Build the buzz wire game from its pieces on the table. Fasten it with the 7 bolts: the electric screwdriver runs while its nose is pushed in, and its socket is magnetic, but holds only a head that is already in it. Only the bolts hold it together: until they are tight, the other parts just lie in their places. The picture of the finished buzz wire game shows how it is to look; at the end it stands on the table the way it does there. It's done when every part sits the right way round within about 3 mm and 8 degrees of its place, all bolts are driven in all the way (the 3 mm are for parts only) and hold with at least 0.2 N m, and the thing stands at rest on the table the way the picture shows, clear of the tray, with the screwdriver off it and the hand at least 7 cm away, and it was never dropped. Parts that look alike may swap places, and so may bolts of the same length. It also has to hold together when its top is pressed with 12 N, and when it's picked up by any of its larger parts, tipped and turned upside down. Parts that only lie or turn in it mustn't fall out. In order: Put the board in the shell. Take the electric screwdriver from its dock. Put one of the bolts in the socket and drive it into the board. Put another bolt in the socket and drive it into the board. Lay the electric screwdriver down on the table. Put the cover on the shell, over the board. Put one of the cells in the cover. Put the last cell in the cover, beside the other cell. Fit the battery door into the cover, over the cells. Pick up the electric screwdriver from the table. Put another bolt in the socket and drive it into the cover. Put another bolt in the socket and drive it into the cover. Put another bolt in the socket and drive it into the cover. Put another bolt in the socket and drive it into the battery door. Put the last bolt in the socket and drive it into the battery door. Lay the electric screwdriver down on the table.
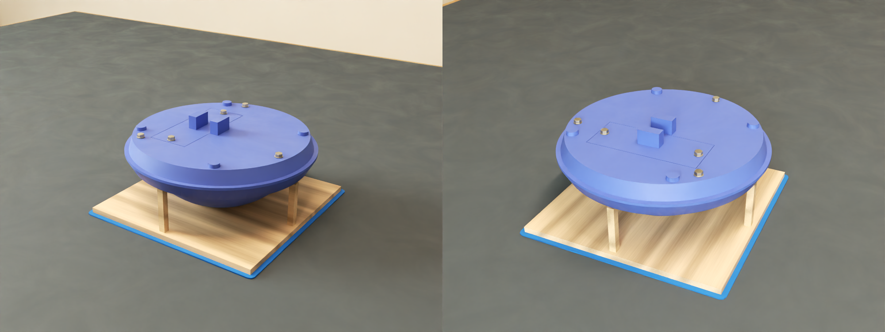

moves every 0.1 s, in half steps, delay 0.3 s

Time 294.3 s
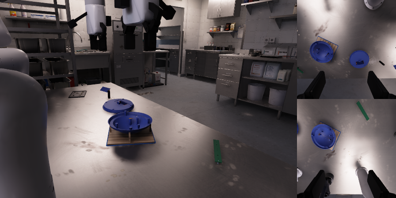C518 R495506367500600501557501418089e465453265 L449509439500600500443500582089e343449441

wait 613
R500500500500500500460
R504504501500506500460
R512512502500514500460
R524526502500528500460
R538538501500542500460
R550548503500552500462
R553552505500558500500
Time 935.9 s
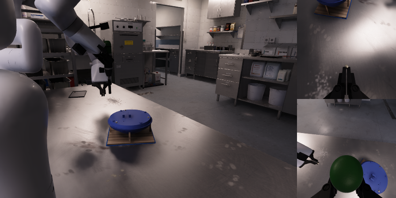C518 R458519436552570549568500427033e454447309 L441568481519581444405500468002e374450454

L538492414467520496500
L533492420470518496500
L529492425474516497500
L517494439483510499500
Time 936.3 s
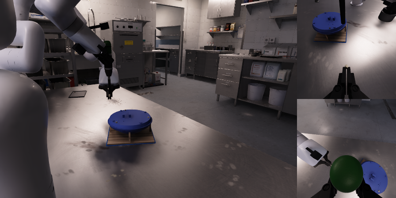C518 R458519436552570549568500427033e454447309 L453566462512564424401500484002e378455466

L509498448490506499500
L502500460
L499500476
L501500493
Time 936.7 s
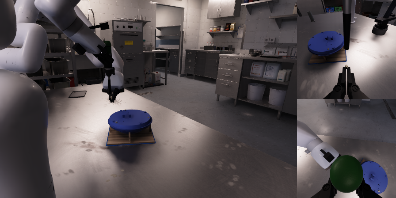C518 R458519436552570549568500427033e454447309 L459564445503548412400500496002e384461473

hold
hold
hold
hold
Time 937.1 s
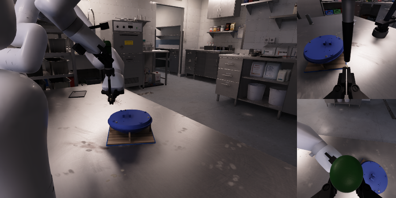C518 R458519436552570549568500427033e454447309 L459564440503547412400500497002e384461472

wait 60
R500504500
R502514501
R503520500
R503516500
R500510500
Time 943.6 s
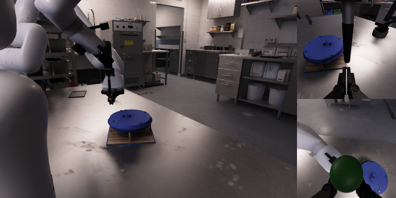C518 R458520436552570549568500427033e454447309 L459564440503547412400500497002e384461472

R500508500
R500506500
R498502499
R498502499
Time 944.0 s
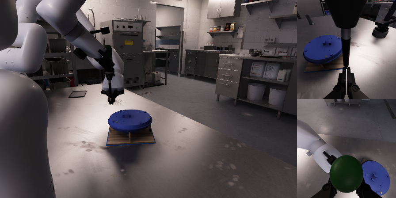C518 R459524436552570549568500427033e454447310 L459564440503547412400500497002e384460472

hold
R499500502
R499502502
L498500499500494500500
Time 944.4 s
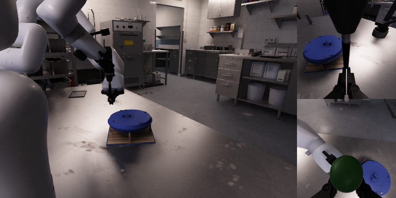C518 R458525436552570549568500427033e454447311 L459564440503547412400500497002e384460472

L497500500500486500500
L497500500500486500500
L500500500500492500500
hold
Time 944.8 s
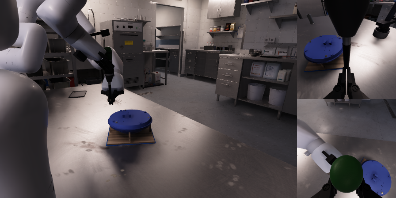C518 R458525436552570548568500427033e454447311 L459564440506547412400500493002e384460471

hold
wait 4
L500502500500500500514
L500502500500500500504
hold
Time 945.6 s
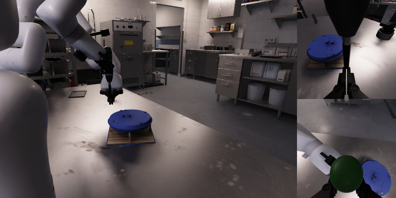C518 R458525436552570549568500427033e454447311 L459564440510547412401500488002e382459470

hold
hold
R501486498
R504478495500504500500
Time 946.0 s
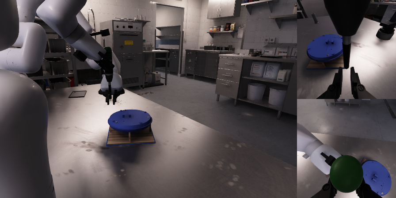C518 R458525436552570549568500427033e454447311 L459564440510547412401500488009e382459470

R517482480500512500500
R532502459500520500500
R549512444500528500500
R556512440500532500500
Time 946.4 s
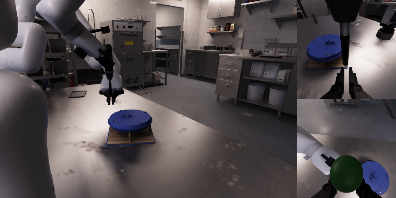C518 R459522435553570548566501425033e454447310 L459564440510547412401500488010e382459470

R550510443500530500500
R540510455500524500500
R527510471500518500500
R518516478498512499500
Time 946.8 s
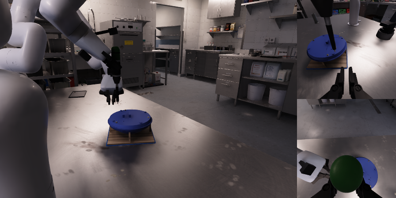C518 R470525423562570535549501413033e454446305 L459564440510547412401500488010e382459470

R506516490
R500514497
R498508499
hold
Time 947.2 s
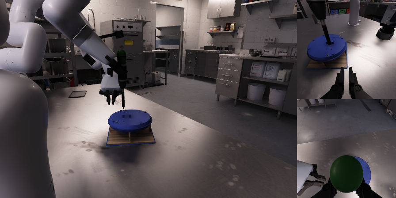C518 R475528417566570528539500408033e453446303 L459564440510547412401500488010e382459470

hold
hold
hold
hold
hold
